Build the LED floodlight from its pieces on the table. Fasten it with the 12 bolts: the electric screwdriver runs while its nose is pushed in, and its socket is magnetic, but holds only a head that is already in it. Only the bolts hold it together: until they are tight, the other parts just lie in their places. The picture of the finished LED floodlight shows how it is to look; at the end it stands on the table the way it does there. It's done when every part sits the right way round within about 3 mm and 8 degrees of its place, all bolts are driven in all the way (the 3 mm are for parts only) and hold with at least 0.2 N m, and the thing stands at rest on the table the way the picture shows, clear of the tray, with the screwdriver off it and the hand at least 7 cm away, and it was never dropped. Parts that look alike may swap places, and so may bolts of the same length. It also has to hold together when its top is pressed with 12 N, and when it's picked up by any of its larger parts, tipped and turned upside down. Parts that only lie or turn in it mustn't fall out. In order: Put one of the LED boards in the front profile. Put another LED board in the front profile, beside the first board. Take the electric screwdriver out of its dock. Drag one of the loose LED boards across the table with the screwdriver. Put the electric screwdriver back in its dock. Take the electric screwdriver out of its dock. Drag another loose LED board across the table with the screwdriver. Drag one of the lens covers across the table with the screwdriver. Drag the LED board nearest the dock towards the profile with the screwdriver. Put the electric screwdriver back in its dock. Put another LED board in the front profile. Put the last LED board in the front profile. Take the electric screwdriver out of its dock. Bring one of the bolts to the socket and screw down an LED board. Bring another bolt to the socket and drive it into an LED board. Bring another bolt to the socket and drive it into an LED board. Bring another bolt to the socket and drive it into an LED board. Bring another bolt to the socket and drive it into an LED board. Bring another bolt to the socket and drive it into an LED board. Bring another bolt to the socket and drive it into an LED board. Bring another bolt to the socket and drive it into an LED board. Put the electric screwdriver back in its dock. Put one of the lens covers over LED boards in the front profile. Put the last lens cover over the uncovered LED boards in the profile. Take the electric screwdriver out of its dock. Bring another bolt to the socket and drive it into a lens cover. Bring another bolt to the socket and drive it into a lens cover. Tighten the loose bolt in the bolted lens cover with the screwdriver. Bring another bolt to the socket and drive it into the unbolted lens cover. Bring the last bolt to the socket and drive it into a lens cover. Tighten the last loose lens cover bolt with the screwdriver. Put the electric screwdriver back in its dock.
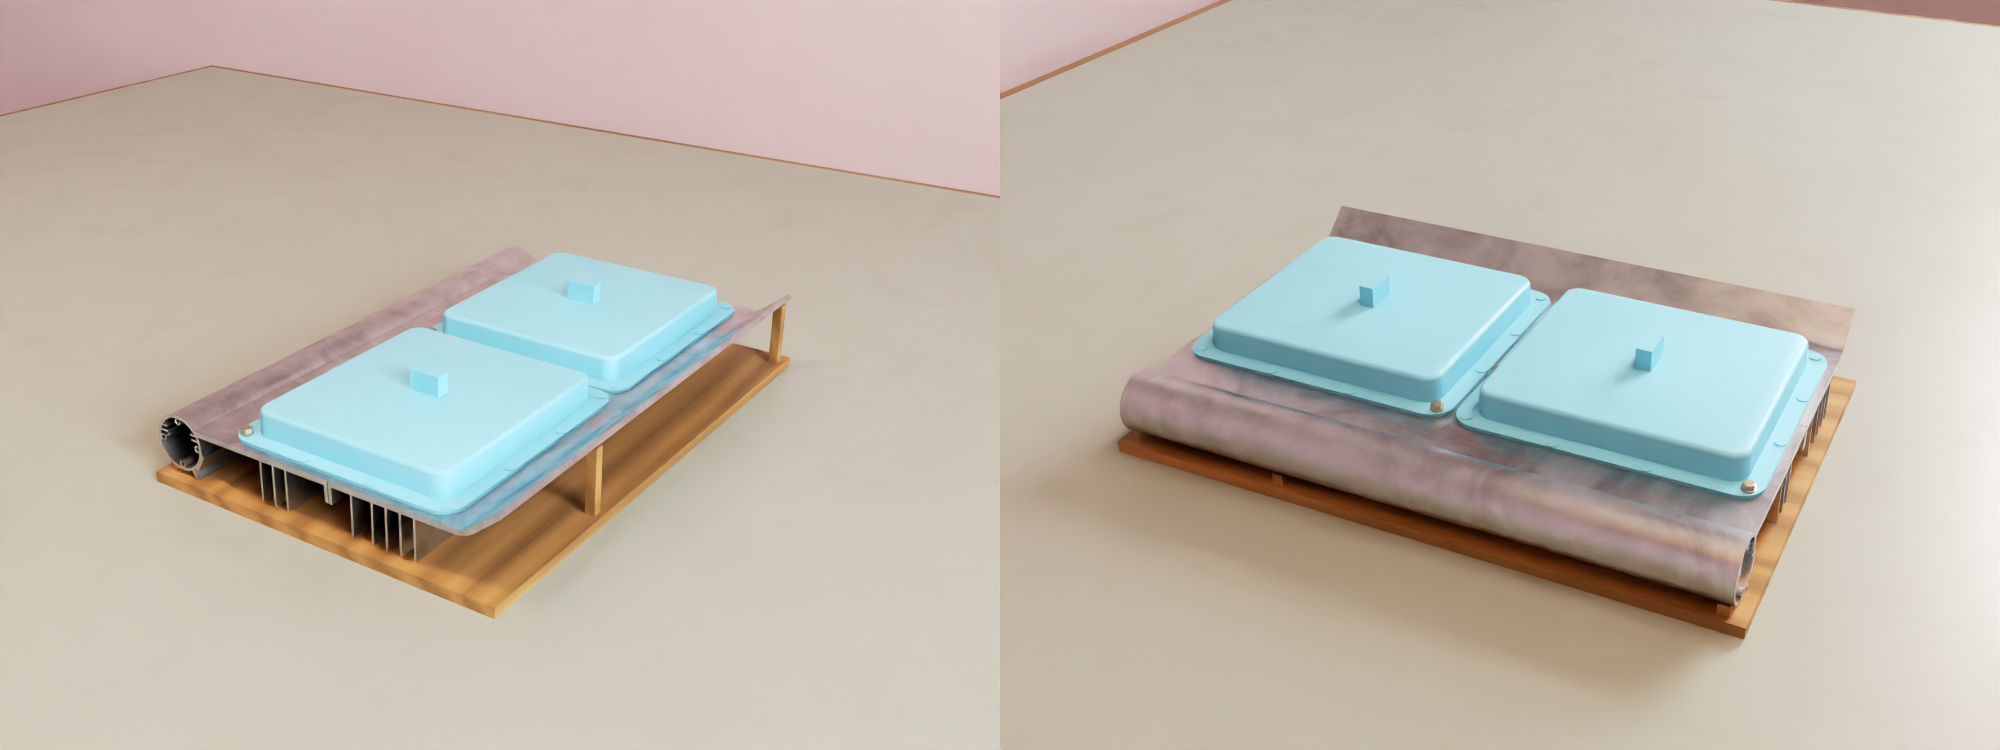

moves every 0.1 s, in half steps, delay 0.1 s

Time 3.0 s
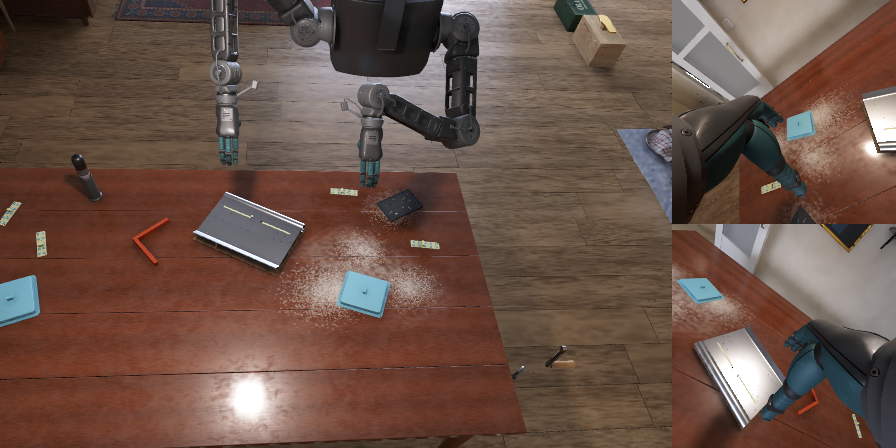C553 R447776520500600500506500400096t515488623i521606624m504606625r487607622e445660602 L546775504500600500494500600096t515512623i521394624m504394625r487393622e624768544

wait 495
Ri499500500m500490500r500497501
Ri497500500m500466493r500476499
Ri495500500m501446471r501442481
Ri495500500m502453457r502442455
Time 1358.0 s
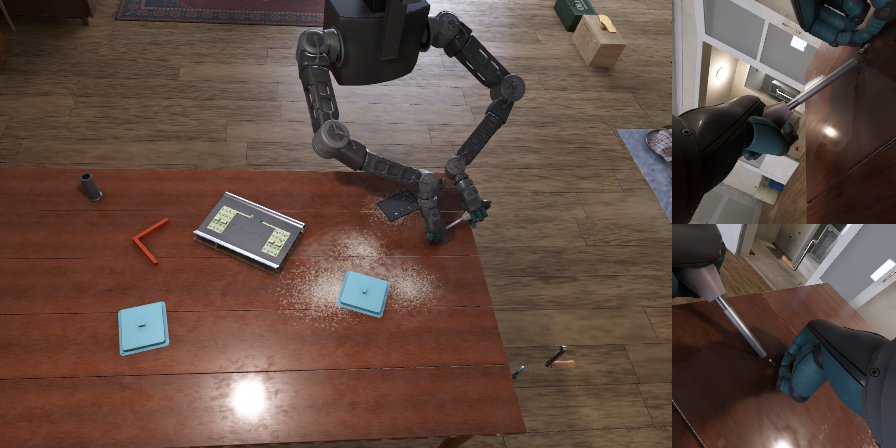C553 R617856502501600499542499409000t517540607i519552608m507544574r490541566e521776535 L661849514554574460499549587000t536437603i520465571m505467571r491470565e684782619

R499506503501500502500r500500497
Rm500500497r500500497
Rm500500497r500500497
Rm500500497r500500497
Rm500500497
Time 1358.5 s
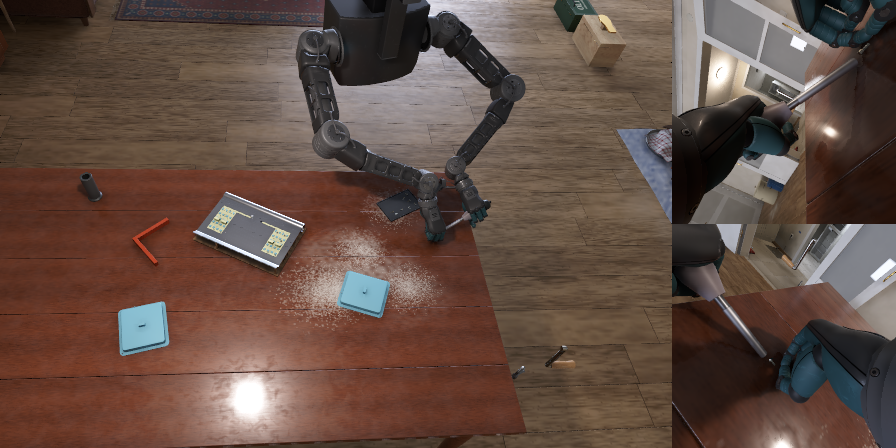C553 R617856502500600500542500409000t518540606i520551607m507544570r490541562e521776535 L661849514554574460499549587000t536437603i520465571m505467571r491470565e684782619

Rm500500497r500501498 Lr498488487
L501504502
L501506502
R501500502 L501500502500500500500
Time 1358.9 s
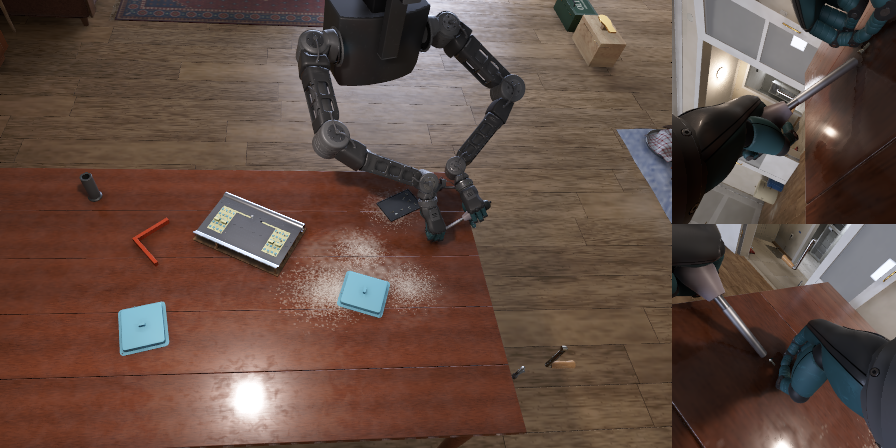C553 R617856502500600500542500409000t518540606i520551607m507544567r490542559e521776535 L661849513553574459498549587000t536437603i519465571m505467571r491470565e684782620

hold
L500500500501500497500
hold
L498500501r499488487
hold
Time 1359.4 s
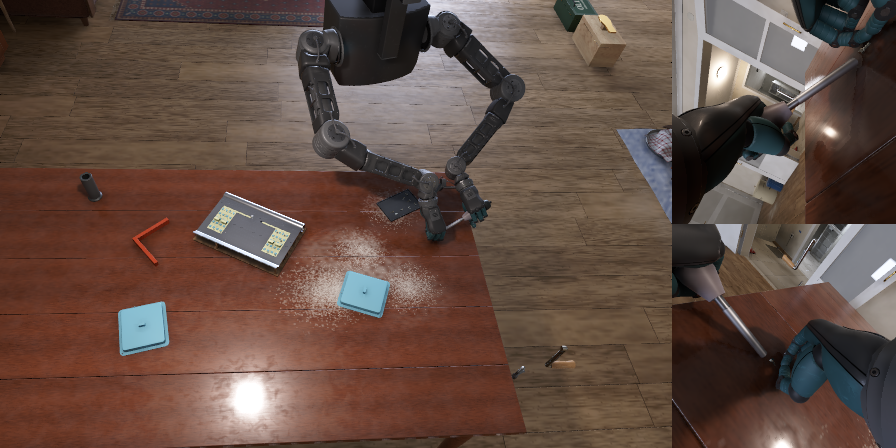C553 R617856502500600500542500409000t518540606i520551607m507544567r490542559e521776535 L661849514553574459498549587000t536437603i519465571m505467571r491470565e684782620

hold
hold
hold
hold
hold
hold
hold
Lr499487487
hold
hold
hold
hold
hold
Lm500487489
hold
hold
Li502491486
Lm500487488
hold
hold
hold
Lr499488486
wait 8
Rt501507496i501493496 L501498488503508496500
R500502504t502514491i503487491 L504496466502526495500
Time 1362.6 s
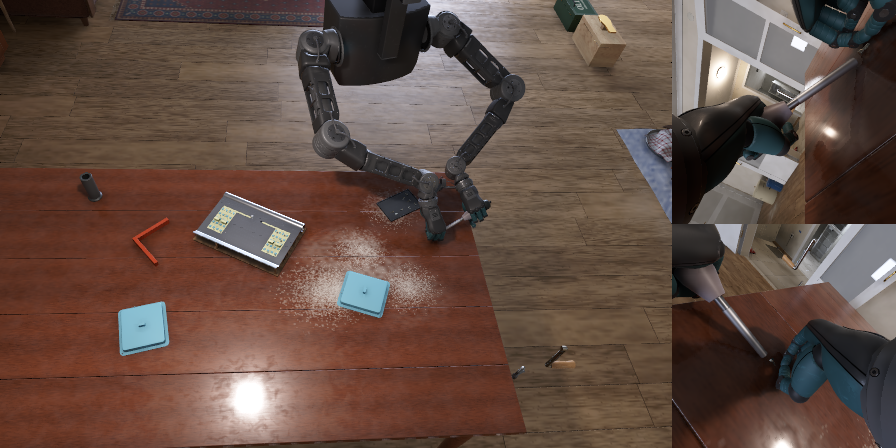C553 R617856503500600500542500409000t518540606i520550607m507544566r490542559e521776535 L661849513552574458500549587000t536437603i520465571m506466571r491470565e684782620

R502500508t503521485i504482485m500500499r500500499 L506496460502532495500
R504500507m500501498r500501498 L501498477501518497500
R504500503m500501498r500501498 L496502493
R503500501m500501498r500501498 L492502498
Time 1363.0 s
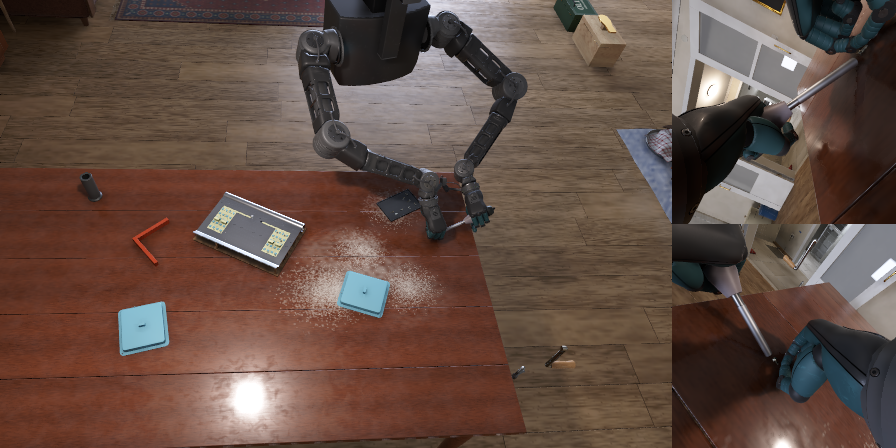C553 R618856504500600500542500409000t518541606i519550607m507545565r490543557e521776535 L661849507547574451513548586000t536437603i520465571m506466571r491470565e685780619

R503502501m500500498 L495502498i501490486
R503504501 L496502500
Ri504482485r500500499 Lm499487488
hold
L498502501
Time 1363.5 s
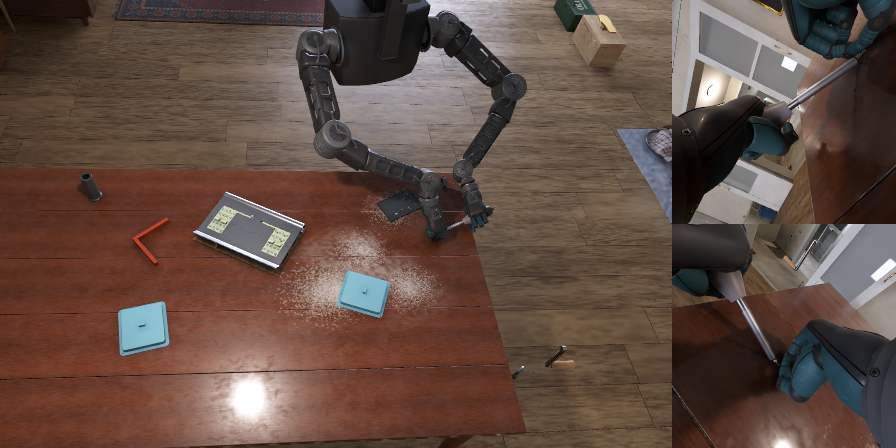C553 R618856504500600500542500409000t518541606i520550607m507545563r490543556e522776535 L660849507546574451513549586000t536437603i519465571m505466571r491470565e685780619

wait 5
Lm500487488
L497502499
L496502500
L496502500
L496502500
